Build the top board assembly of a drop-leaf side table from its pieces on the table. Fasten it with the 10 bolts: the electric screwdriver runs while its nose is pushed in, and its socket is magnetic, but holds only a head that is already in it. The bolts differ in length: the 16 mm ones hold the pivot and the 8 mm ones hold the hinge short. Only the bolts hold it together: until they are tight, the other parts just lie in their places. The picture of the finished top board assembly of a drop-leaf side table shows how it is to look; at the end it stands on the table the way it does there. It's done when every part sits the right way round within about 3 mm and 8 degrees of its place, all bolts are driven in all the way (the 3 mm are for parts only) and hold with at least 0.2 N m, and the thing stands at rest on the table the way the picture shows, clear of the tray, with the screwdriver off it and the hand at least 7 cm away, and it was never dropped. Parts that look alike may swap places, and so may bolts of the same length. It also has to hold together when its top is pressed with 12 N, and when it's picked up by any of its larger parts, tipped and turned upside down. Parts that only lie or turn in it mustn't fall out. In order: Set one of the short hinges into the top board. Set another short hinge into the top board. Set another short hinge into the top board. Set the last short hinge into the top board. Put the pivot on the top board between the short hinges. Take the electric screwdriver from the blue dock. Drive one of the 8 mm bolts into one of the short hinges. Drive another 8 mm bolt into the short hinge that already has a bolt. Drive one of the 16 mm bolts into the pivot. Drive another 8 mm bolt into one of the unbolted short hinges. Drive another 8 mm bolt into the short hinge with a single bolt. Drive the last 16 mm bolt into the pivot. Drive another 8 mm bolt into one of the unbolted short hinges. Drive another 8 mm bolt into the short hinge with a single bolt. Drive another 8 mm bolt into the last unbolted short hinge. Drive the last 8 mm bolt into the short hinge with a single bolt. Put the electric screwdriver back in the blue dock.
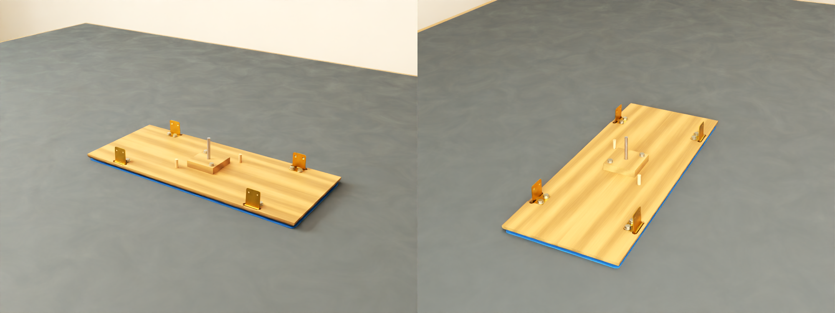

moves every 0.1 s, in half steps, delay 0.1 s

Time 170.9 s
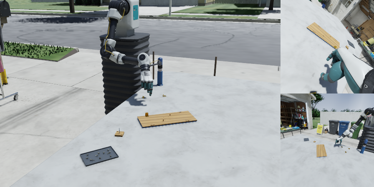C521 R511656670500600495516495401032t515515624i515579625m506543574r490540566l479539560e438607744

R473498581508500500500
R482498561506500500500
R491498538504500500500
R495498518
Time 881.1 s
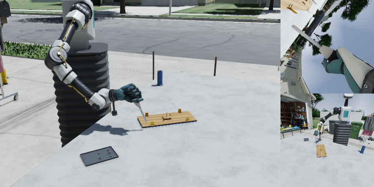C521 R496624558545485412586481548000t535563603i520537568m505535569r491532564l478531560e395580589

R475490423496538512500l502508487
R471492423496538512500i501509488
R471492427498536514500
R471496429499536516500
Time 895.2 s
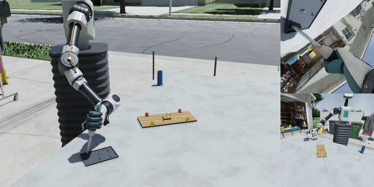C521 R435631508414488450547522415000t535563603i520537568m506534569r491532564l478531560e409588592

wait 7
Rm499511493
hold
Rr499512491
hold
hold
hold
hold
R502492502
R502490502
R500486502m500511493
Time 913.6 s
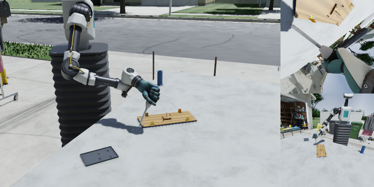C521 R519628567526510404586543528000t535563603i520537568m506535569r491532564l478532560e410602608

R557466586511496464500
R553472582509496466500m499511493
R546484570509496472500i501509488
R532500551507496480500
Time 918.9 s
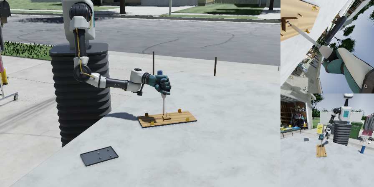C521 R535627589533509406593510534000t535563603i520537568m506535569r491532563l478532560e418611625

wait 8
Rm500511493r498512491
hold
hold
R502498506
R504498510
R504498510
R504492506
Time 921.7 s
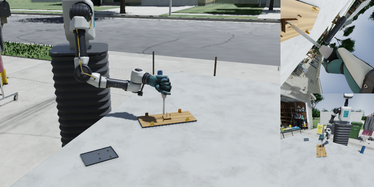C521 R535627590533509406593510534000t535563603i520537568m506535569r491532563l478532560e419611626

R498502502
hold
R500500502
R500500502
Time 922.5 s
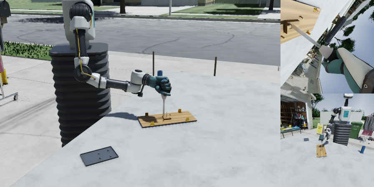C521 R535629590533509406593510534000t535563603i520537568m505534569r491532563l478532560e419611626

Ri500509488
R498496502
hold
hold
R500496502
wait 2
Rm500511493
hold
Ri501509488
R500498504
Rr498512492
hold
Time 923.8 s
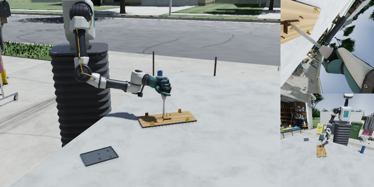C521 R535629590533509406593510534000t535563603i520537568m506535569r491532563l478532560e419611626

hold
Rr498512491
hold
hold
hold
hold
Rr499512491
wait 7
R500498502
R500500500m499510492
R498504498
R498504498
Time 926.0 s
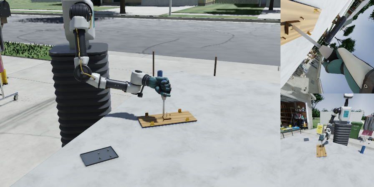C521 R535630589533510406593510534000t535563603i520537568m505535569r491532564l478532560e419611626

R498500502
hold
hold
R498502500
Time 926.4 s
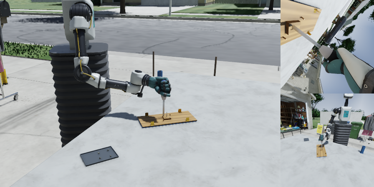C521 R535630589533510406593510534000t535563603i520537568m505535569r491532564l478532560e419611625

R500502500m500511493
hold
hold
R500500504
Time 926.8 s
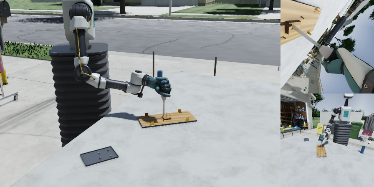C521 R535630589533510406593510534000t535563603i520537568m505535569r491532564l478532560e419611625

hold
hold
hold
hold
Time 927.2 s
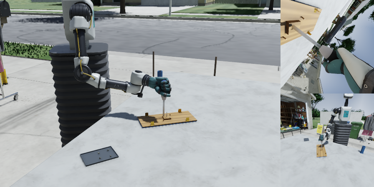C521 R535630589533510406593510534000t535563603i520537568m505535569r491532564l478532560e419611625

Rl501508487
hold
hold
R500502502
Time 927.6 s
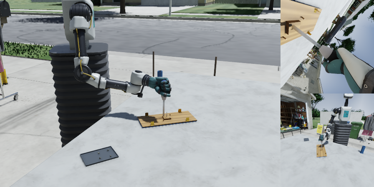C521 R535630589533510406593510534000t535563603i520537568m505535569r491532564l478532560e419611625

R500502500
R500504500
Rm500510492
hold
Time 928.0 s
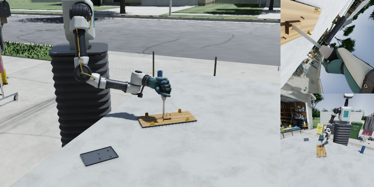C521 R535630589533510406593510534000t535563603i520537568m506535569r491532564l478532560e419611625

hold
R500504502
hold
R500502502
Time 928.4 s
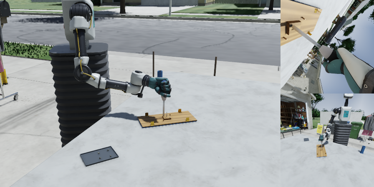C521 R535630589533510406593510534000t535563603i520537568m506535569r491532564l478532560e419611625

hold
hold
hold
R500502502
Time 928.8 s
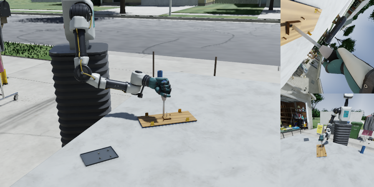C521 R535630589533510406593510534000t535563603i520537568m506535569r491532564l478532560e419611625

hold
R500504502
Rm499511493
hold
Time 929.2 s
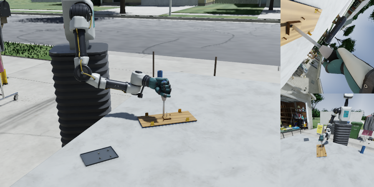C521 R535631589533510406593510534000t535563603i520537568m506535569r491532564l478532560e419611625

hold
Rl501507487
hold
hold
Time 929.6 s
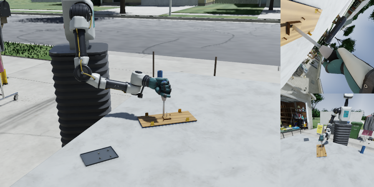C521 R535631589533510406593510534000t535563603i520537568m505535569r491532564l478532560e419611625

hold
R500502502
hold
R500504502
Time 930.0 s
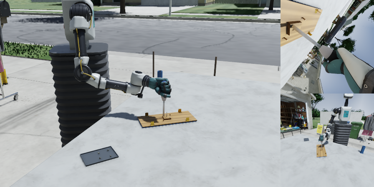C521 R535631589533510406593510534000t535563603i520537568m505535569r491532564l478532560e419611625

hold
hold
hold
hold
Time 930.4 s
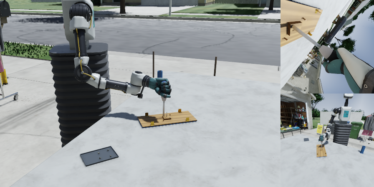C521 R535631589533510406593510534000t535563603i520537568m505535569r491532564l478532560e419611625

Ri500509488
hold
Rm500510492
hold
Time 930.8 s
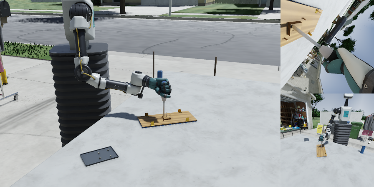C521 R535631589533510406593510534000t535563603i520537568m505535569r491532564l478532560e419611625

hold
Rl500507488
R500502502i501509488
hold
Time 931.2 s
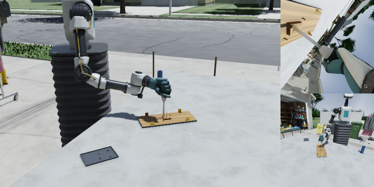C521 R535631589533510406593510534000t535563603i520537568m506534569r491532564l478532560e419611625

hold
R500502502
Rm500511493
hold
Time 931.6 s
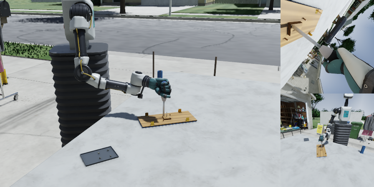C521 R535631589533510406593510534000t535563603i520537568m506535569r491532564l477532560e419611625

hold
R500502500l501507487
hold
Rr499511490
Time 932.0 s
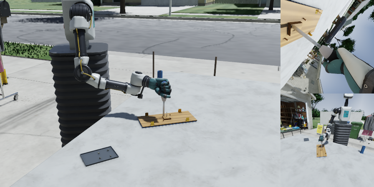C521 R535632589534510406593510535000t535563603i520537568m506535569r491532564l478532560e419611625

hold
hold
hold
R500502502m499510492
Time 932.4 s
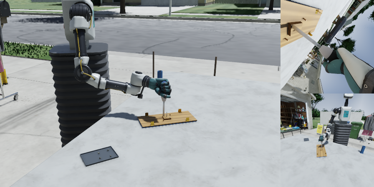C521 R535632589534510406593510535000t535563603i520537568m506535569r491532563l478532560e419611625

hold
Rl501508487
hold
hold
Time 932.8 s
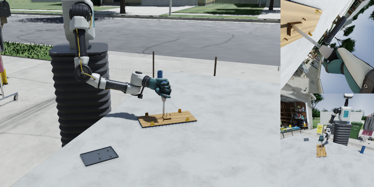C521 R535632589534510406593510535000t535563603i520537568m505534569r491532563l478532560e419611625

R500500502498498500500
R502496502498490500500
R504492508494484498500
R497490524482488495500
R489490538470496491500
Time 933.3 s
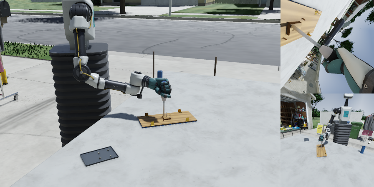C521 R536631590540508409591510541000t535563603i520537568m505534569r491532563l478532560e417610623

R484490549464500489500r498512491
R484494551462500489500m500511493
R484498551460498489500l501508488
R484500547464498489500
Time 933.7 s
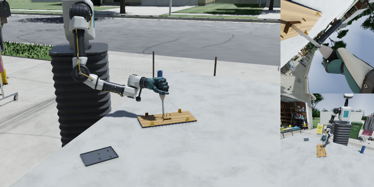C521 R533628599540483410591512538000t535563603i520537568m506535569r491532563l478532560e415612628

R489502536474498493500
R493502524484500495500
R496500512492500498500
R498498508496500500500
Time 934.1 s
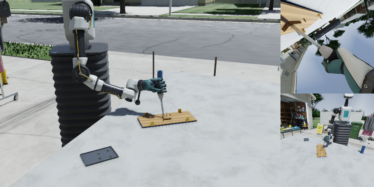C521 R531628606539468414592513537000t535563603i520537568m506535569r491532563l478532560e415613631

R500492506r499512492
R498486508
R496474514
R494470514
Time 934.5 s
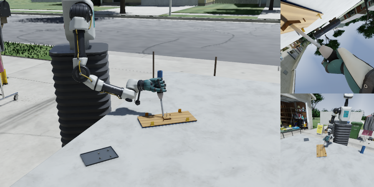C521 R530626607539467414592514537000t535563603i520537568m506535569r491532563l478532559e414613632

R498476510
hold
R500496502
hold
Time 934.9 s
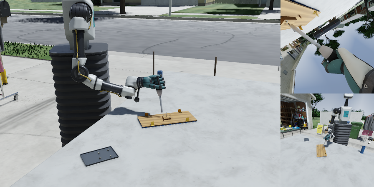C521 R530623609540467414592514537000t535563603i520537568m506535569r491532563l478532559e413613632

hold
Rr499511491
hold
hold
Rr498511491
Rm499511493
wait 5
Ri501509489
hold
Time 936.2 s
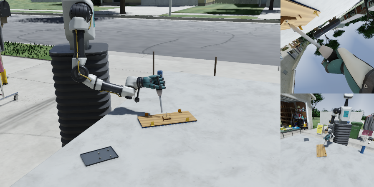C521 R530623609539466414592514537000t535564603i520538568m505535569r491532563l477532559e413613632

hold
Rl501507489
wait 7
Rm500511494
hold
hold
Ri500509490
hold
hold
hold
hold
Ri501509490
hold
Rr499511491
Rl500507489
hold
hold
Rm499510493
hold
hold
Rl501507490
hold
hold
hold
hold
R496496498500502500500
R488496488502508498500m500510493
R477496473502518498500i502508489
R463496459502526496500
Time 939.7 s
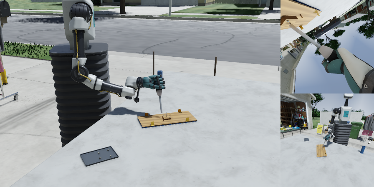C521 R528623607536466413593513533000t535564603i520538568m505535569r491532563l477532559e413613632

R452496448504532496500
R448496442504534496500l502507489
R446496440504536494500
R446498440504538494500i501509490
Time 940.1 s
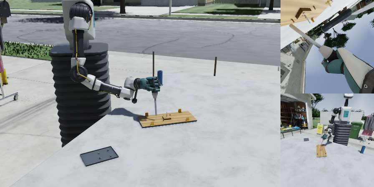C521 R517623595515467407599510512000t535564603i521537567m505535569r491532563l478532559e411613631

R448498442504540494500
R448496440504538494500
R448496436504538494500i500509490
R446498434504538494500
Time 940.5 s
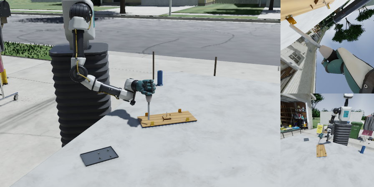C521 R505624582488470405599506486000t535564603i520538567m505535569r491532563l478532559e412612628

R448498434504538494500
R446498434504538494500
R446496436502538494500l501507490
R444496434502538494500
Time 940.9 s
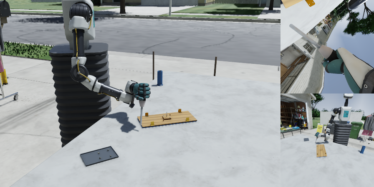C521 R493624567462472412592503460000t535564603i520538567m505535569r491532563l478532559e415610623

R444496434504538494500r498511491
R442496434504538492500
R442498436504538492500
R444496434504538494500
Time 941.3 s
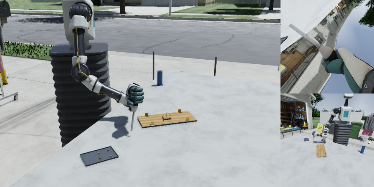C521 R480625554439476425578501437000t535564603i520538567m505535569r491532563l478532559e418607616

R446494432504538494500
R448492432504538492500
R448494434504536492500
R448494432502536492500
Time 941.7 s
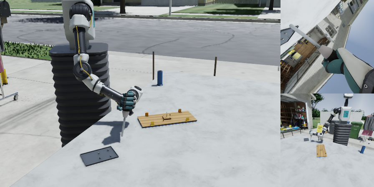C521 R468625540420480443558500418000t535564603i520538567m505535569r491532563l478532559e424602609

R448494434502536494500
R450494440502532494500r499511491
R460500455502524494500
R477510477502514496500
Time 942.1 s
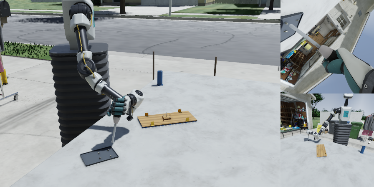C521 R457625528408483464537500407000t535564603i520538567m505535569r491532563l478532559e431598605

R490516494i501508489
hold
hold
R500494502500498496500
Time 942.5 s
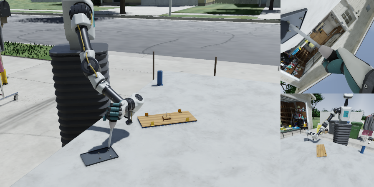C521 R455628526407484468533500406000t535564603i520537567m505535569r491532563l478532559e434598606

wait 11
Ri501509490
hold
hold
hold
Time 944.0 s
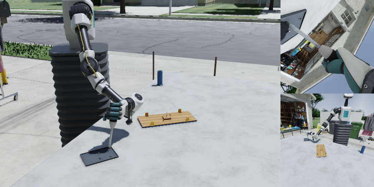C521 R455628526407485467533500406000t535564603i520538567m505535569r491532563l478532559e433598605

Rr499511490
hold
hold
hold
hold
hold
hold
Rl501507491
hold
hold
hold
hold
hold
Rr498511490
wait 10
R498496502498502498500
R498498502496504498500
R500500502496506500500
R500502502
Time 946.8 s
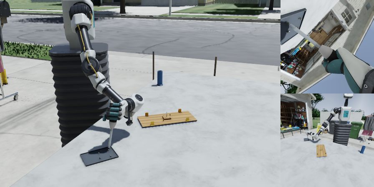C521 R455629526406485470531498405000t535564603i520538567m505535569r491532563l478532559e437597606

R498500502
R496498502
Rr499511491
hold
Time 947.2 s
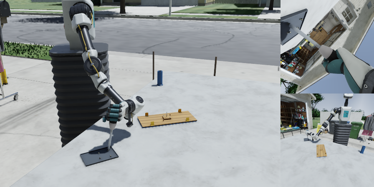C521 R454630526406484470530498405000t535564603i520538567m505535569r491532563l478532559e438597607

hold
hold
Ri500509489r499511490
Rl500507490
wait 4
Rl501507490
R500496502m500511493
R500498502
